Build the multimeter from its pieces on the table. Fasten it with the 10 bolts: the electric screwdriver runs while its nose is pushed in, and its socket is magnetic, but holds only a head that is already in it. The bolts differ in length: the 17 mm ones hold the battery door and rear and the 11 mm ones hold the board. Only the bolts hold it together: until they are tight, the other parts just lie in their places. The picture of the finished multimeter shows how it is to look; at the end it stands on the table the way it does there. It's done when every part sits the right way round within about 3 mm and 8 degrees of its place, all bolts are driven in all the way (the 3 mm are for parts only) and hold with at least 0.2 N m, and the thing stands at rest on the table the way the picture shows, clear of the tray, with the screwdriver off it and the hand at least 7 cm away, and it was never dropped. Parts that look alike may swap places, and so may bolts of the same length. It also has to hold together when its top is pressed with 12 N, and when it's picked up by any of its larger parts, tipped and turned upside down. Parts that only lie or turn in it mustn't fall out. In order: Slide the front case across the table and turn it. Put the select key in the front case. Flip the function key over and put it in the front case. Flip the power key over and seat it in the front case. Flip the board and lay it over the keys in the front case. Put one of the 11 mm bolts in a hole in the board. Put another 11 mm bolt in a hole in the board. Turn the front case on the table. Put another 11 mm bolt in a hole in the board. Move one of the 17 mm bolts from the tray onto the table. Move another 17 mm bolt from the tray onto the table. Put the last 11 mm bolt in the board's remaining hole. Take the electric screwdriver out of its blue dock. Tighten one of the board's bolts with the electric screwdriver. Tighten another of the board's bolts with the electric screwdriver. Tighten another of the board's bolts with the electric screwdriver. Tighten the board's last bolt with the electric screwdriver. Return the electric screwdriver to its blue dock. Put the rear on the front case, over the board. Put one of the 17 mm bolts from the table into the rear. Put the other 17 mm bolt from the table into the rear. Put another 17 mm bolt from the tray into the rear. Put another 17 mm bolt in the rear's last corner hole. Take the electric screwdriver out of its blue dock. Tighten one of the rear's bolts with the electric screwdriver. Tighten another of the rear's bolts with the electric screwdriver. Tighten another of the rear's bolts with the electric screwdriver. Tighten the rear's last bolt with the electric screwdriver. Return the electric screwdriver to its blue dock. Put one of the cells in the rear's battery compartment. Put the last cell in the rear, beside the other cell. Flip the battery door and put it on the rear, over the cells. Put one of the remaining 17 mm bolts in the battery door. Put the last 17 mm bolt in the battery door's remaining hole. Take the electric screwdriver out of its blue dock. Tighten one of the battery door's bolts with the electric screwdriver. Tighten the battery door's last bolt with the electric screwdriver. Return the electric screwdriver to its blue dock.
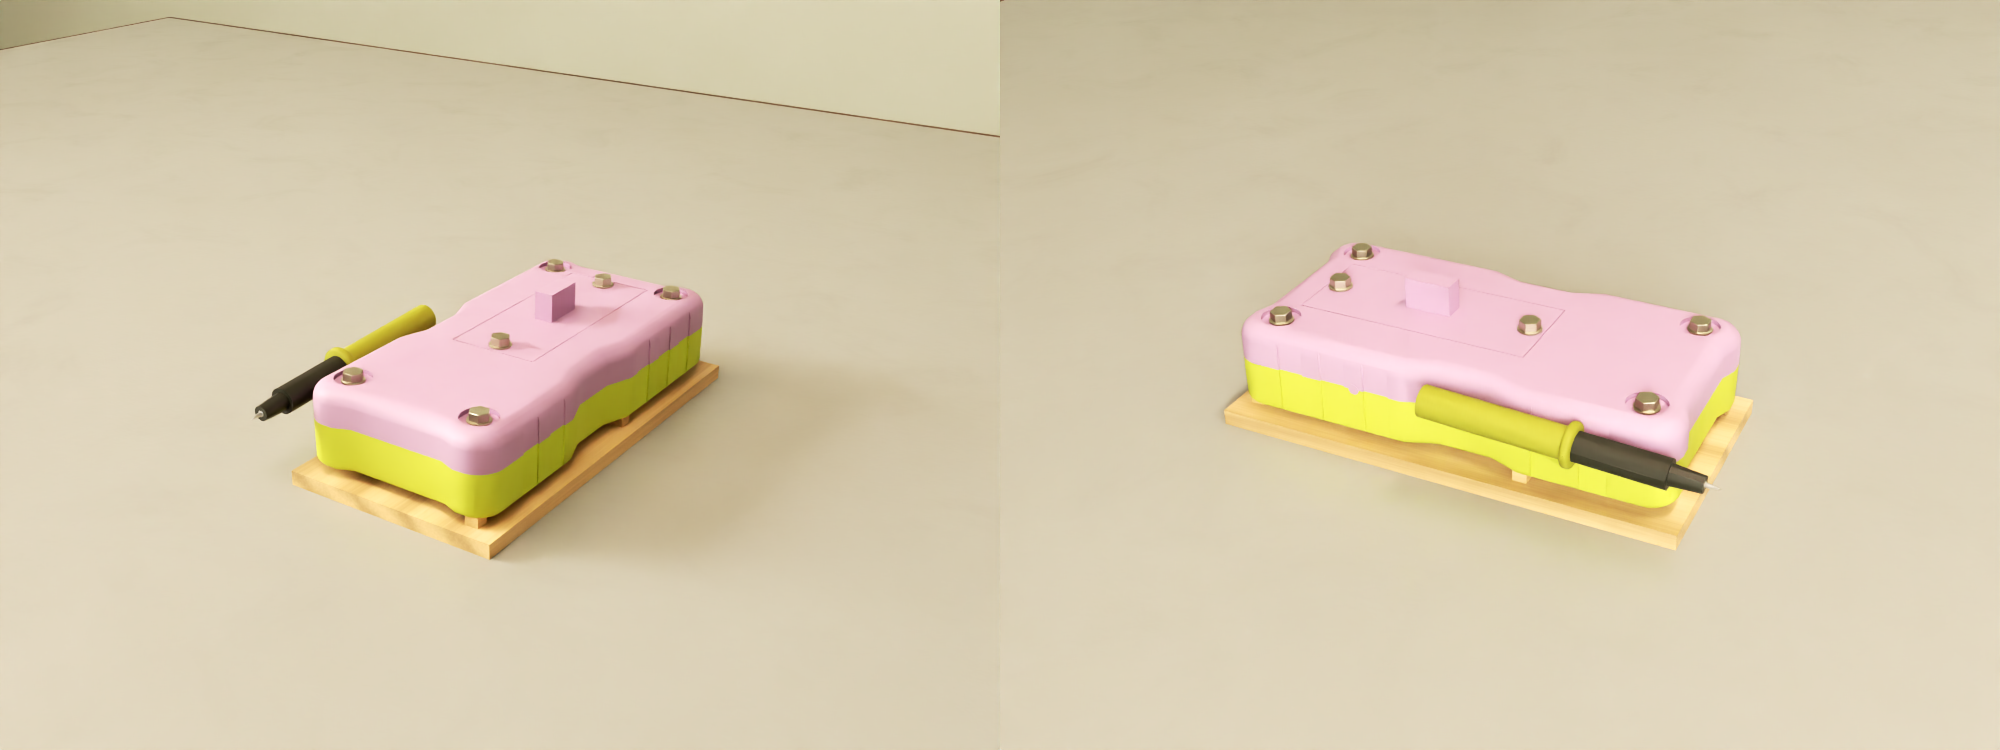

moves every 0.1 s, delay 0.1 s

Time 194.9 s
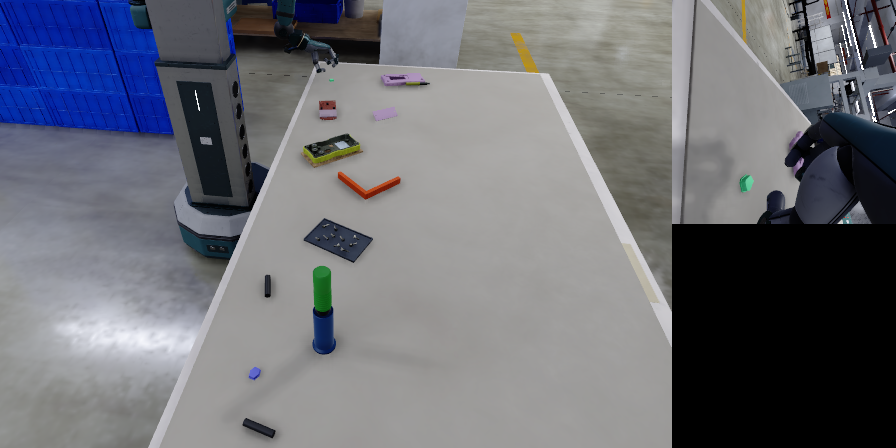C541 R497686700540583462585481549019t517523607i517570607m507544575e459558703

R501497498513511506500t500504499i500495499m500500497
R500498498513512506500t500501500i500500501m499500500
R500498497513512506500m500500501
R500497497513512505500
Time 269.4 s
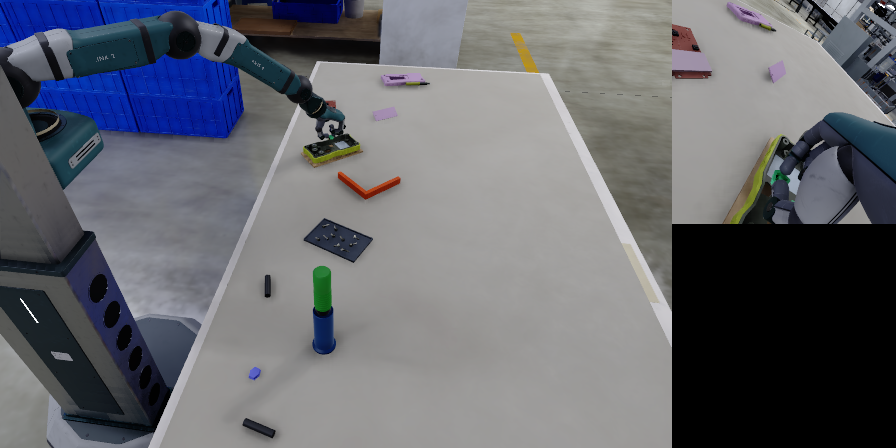C541 R497687569496599509590500544002t517534606i519558608m507544567e414586507

hold
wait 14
R500503500501501501500
R501509500502504502500
R501513499503506504500
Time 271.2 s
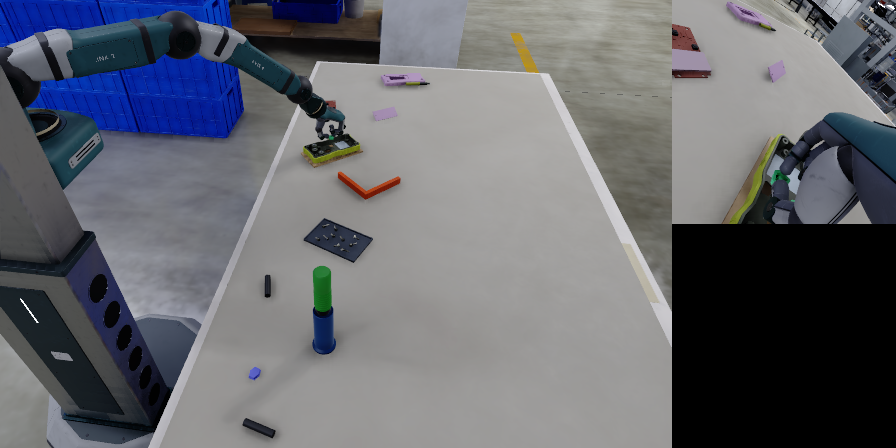C541 R497688569495599510590500543002t517534606i519558608m507544567e414586507

R501513499503507504500
R500509499503505503500
R500504500
R500501500
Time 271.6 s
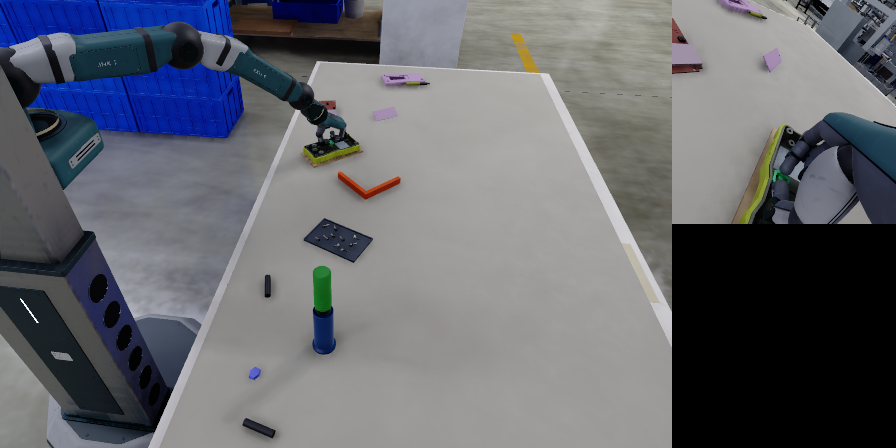C541 R497693569492599514593503536002t517534606i519558608m507544567e414591507

R500500500500500500500
hold
R500500500
R500502500
R500504500
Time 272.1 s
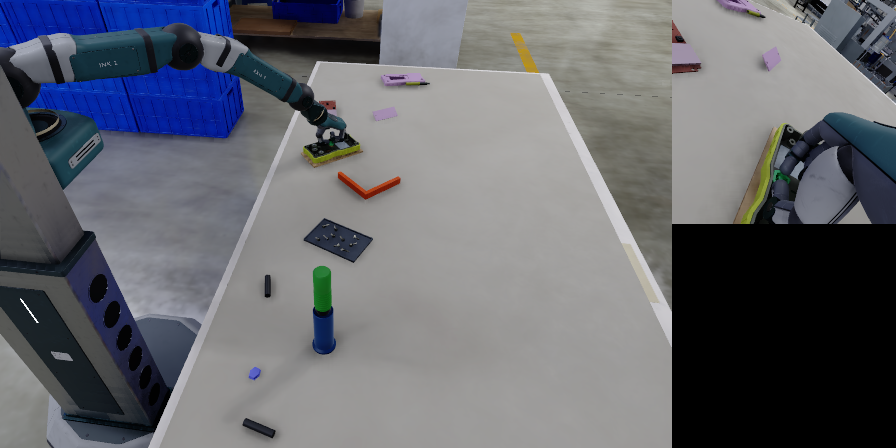C541 R497693569491599515594503535002t517534606i519558608m507544567e414592507

hold
R500502500
hold
hold
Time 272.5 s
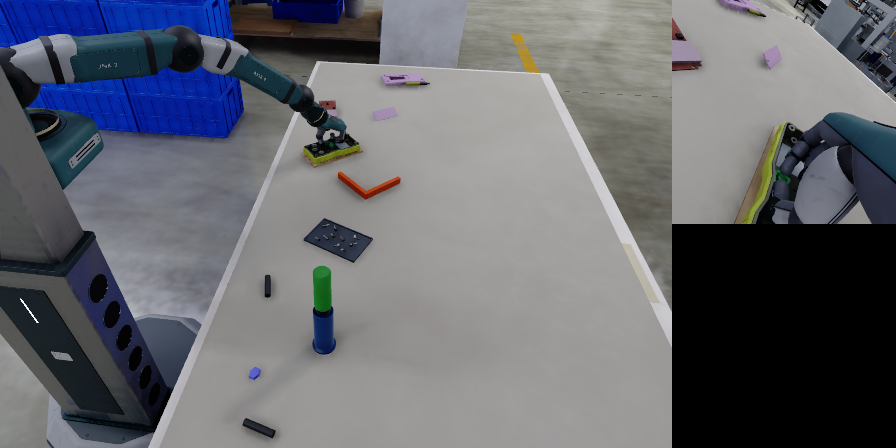C541 R497694569491599515594503535002t517534606i519558608m507544567e414593507

hold
R499501500
hold
R499501500
R499501499i500496499
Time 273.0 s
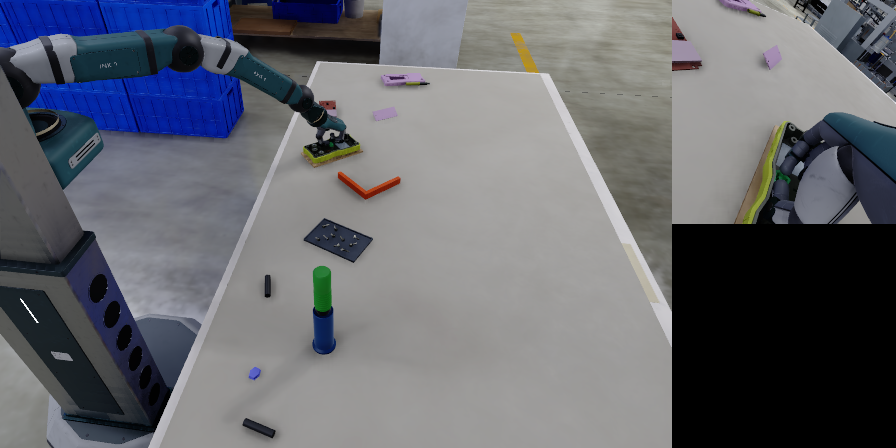C541 R497694569491599515594503535002t517534606i519558608m507544567e414593507

R500500499
R501501499
hold
R501501501t501502499
